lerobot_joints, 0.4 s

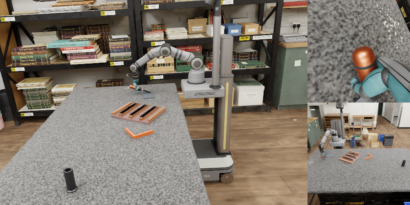R joints 1 58 -17 68 15 58 52, 557 -74 25, -23 55 -80, 24 -77 -59, 0, tips 13 33 102, 17 39 104, 3 35 101. Torso joints 510. Base. Camera 360 2041 743, 3 -93 -36, -100 -1 -6
{"j1.pos": 0.9, "j2.pos": 57.7, "j3.pos": -17.3, "j4.pos": 68.1, "j5.pos": 15.1, "j6.pos": 58.1, "j7.pos": 52.0, "grip.pos": 0, "thumb_x.pos": 12.8, "thumb_y.pos": 32.6, "thumb_z.pos": 102.1, "index_x.pos": 17.3, "index_y.pos": 38.9, "index_z.pos": 103.6, "middle_x.pos": 3.3, "middle_y.pos": 35.4, "middle_z.pos": 101.2, "t1.pos": 510.3, "forward.pos": 0.0, "left.pos": 0.0, "turn_left.pos": 0.0}

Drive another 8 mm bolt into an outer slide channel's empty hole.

{"j1.pos": 0.9, "j2.pos": 58.4, "j3.pos": -17.3, "j4.pos": 66.6, "j5.pos": 15.1, "j6.pos": 58.8, "j7.pos": 52.3, "grip.pos": 0, "thumb_x.pos": 16.0, "thumb_y.pos": 51.5, "thumb_z.pos": 94.1, "index_x.pos": 15.5, "index_y.pos": 20.3, "index_z.pos": 92.7, "middle_x.pos": 3.7, "middle_y.pos": 34.0, "middle_z.pos": 100.3, "t1.pos": 510.4, "forward.pos": 0.1, "left.pos": 0.0, "turn_left.pos": 0.0}
